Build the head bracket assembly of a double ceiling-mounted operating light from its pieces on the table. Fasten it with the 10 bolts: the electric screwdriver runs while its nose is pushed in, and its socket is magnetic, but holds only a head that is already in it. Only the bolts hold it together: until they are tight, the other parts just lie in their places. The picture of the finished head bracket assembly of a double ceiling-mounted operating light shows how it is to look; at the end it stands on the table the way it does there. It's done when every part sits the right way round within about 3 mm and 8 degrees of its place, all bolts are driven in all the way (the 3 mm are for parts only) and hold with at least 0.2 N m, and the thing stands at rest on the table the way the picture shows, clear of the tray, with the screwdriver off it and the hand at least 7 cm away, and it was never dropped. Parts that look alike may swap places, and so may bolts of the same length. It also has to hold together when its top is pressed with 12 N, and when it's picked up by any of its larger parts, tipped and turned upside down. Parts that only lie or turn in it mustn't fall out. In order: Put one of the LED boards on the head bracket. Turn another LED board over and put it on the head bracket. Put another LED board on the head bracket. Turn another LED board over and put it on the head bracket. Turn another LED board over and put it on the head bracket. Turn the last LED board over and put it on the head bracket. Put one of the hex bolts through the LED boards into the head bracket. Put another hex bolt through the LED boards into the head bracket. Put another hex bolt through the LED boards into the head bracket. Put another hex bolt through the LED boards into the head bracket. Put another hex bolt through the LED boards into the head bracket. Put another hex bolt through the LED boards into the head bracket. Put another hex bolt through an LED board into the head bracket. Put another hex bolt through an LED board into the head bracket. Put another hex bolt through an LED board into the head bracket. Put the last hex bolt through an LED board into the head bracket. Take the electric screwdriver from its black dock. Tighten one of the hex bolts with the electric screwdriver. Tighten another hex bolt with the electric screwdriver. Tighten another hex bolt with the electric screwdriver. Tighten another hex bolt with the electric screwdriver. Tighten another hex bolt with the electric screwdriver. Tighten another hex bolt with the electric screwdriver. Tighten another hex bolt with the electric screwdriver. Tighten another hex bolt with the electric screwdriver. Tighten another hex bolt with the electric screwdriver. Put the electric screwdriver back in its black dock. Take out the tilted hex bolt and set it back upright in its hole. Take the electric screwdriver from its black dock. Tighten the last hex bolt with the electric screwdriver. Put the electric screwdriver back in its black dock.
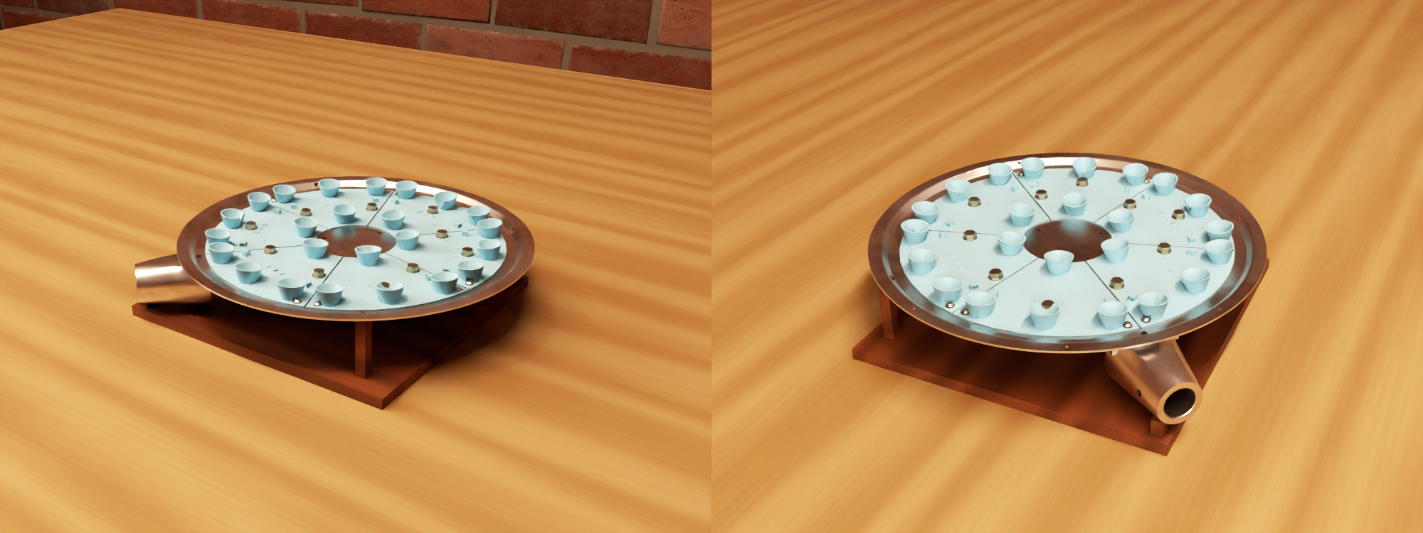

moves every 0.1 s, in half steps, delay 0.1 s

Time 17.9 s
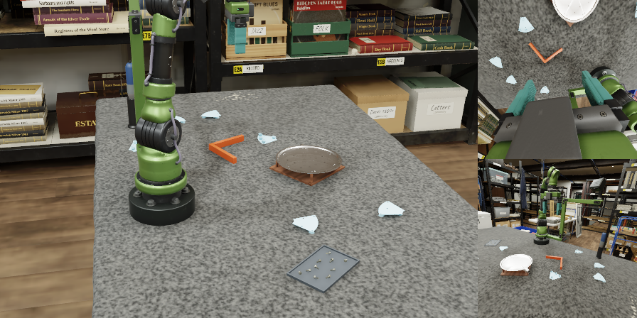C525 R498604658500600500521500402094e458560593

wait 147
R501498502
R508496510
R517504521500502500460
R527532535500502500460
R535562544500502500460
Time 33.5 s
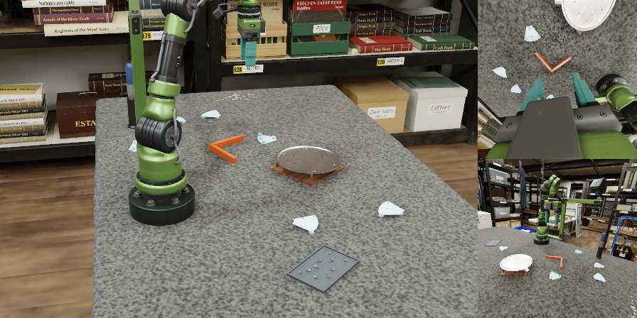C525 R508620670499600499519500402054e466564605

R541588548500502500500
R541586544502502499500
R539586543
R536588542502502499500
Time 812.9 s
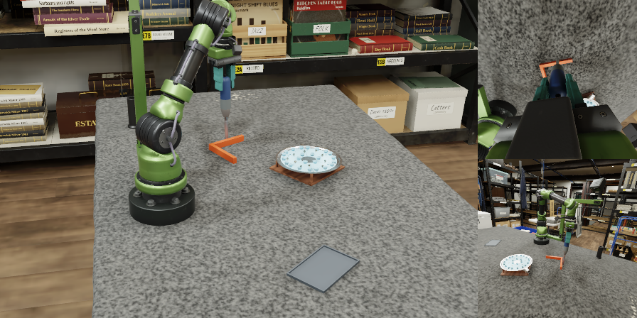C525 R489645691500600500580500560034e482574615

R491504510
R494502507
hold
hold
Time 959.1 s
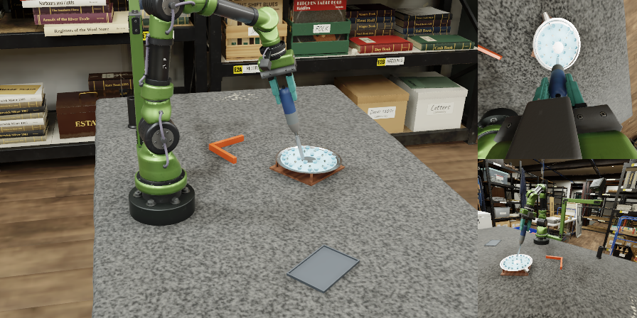C525 R535634634526596502596474486034e457560586

R532488522502500532500
R529496519502500527500
R520504513501500519500
R512506508500498511500
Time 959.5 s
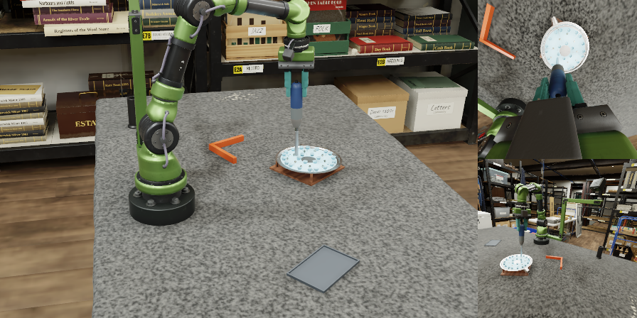C525 R541632638504600504599497486034e474563592

hold
R503498501501500502500
R500498500
hold
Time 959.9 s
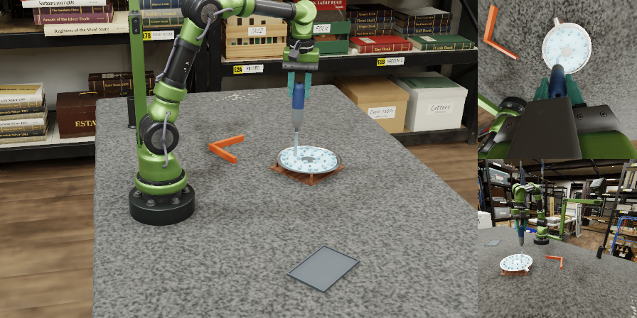C525 R542633639500600504599500486034e478565593

hold
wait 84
R508500493503500503500
R515504483506500509500
R521506477509500512500
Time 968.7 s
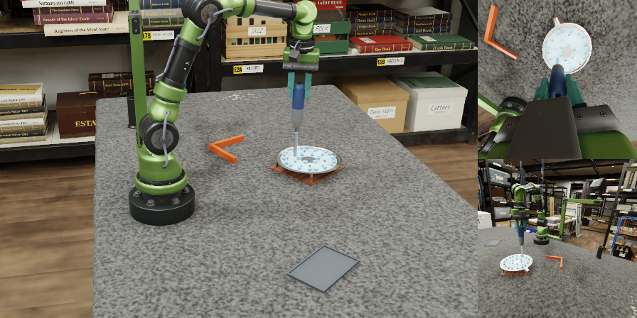C525 R542633638499600505599501486034e478565593

R521504477510500513500
R519504477510500513500
R518504480507500512500
R517504483506500510500
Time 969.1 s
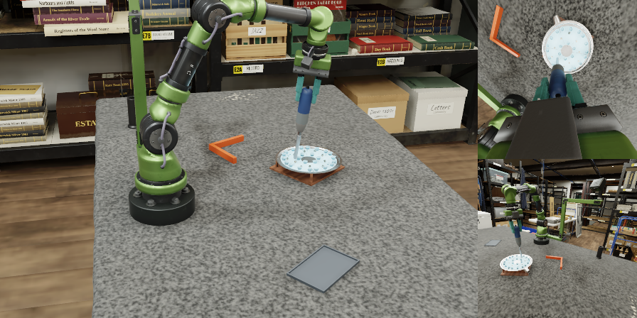C525 R547634633490599511598512487034e484567592

R513502484506500509500
R512502487505500507500
R511502489504500505500
R506500493503500503500
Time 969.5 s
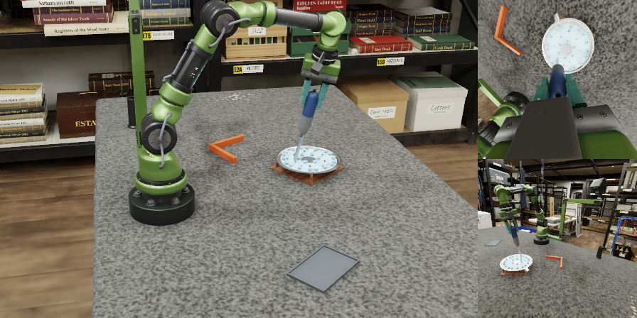C525 R550635630483597516597519488034e489570590

R502500495503500503500
R503500497
hold
hold
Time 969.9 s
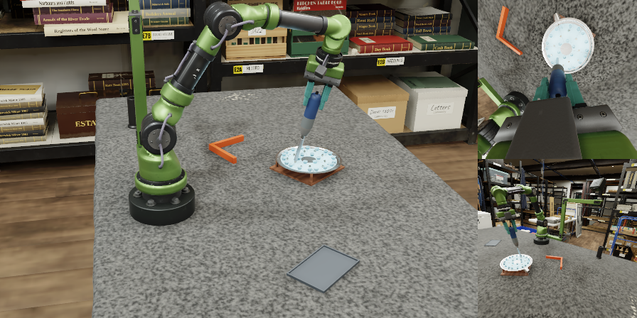C525 R551636629481597518597521488034e490571590

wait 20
R498498501
hold
hold
hold
hold
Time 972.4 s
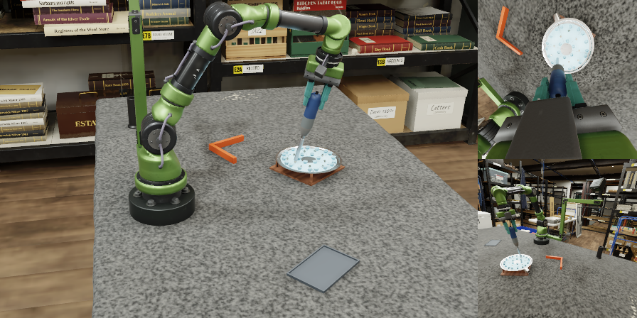C525 R551636629481597518597521488034e490570590

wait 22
R500500500
R500502500
R500502500
R500502500
hold
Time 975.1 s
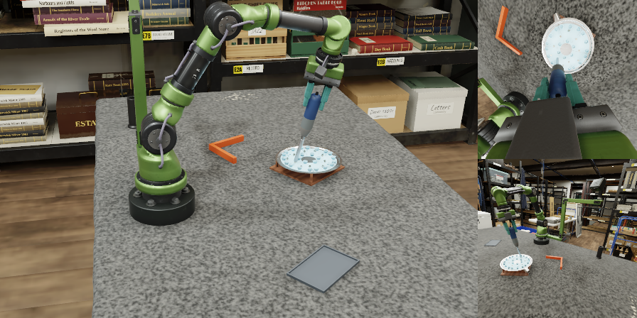C525 R551637629481597518597521488034e490571590

hold
hold
R498500501
hold
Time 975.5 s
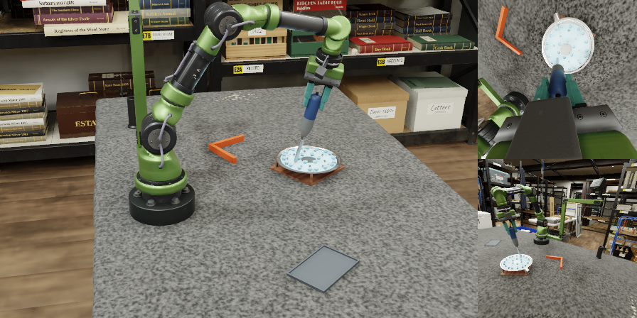C525 R551637629481597518597521488034e490571590

hold
hold
hold
hold
